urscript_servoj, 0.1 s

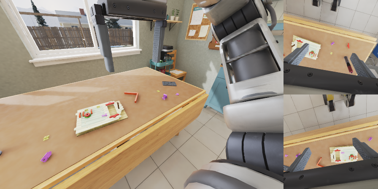R joints 133 42 -81 104 -46 115 -105, 299 -165 432, 0 0 -100, 0 100 0, 110. L joints 143 25 -99 73 -46 115 -126, 381 132 490, 0 0 -100, 0 100 0, 110. Torso joints 349. Base. Head -35 33. Camera 113 -51 483, 69 -48 -54, -57 -82 0
servoj([2.3223, 0.7353, -1.4133, 1.8158, -0.8019, 2.0122, -1.8331]) # right
rq_move(0) # right
servoj([2.4902, 0.4384, -1.7365, 1.2778, -0.8097, 2.0150, -2.1930]) # left
rq_move(0) # left
set_torso([0.349])
set_base([0.000, 0.000, 0.0000])
set_head([-0.6092, 0.5756])

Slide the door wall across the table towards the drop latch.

servoj([2.3138, 0.7376, -1.4213, 1.8187, -0.8145, 2.0039, -1.8247]) # right
rq_move(9) # right
servoj([2.4896, 0.4373, -1.7368, 1.2762, -0.8100, 2.0154, -2.1937]) # left
set_head([-0.6073, 0.5748])
